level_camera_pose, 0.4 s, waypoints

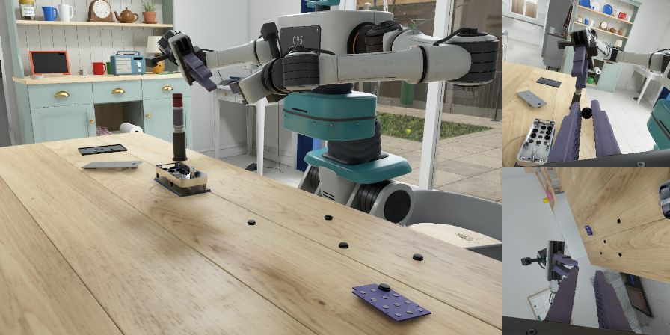R -105 86 1155, 48 34 -81, 23 84 48, 25. L -25 88 1047, -43 16 89, 79 -40 46, 16. Base. Camera 1112, 0 26 97, 100 0 0
R474522539548534419523584548025 L494522512457516589579460546016 B500500500

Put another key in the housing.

R480513533546507411541587528025 L486513518449491586577452541011
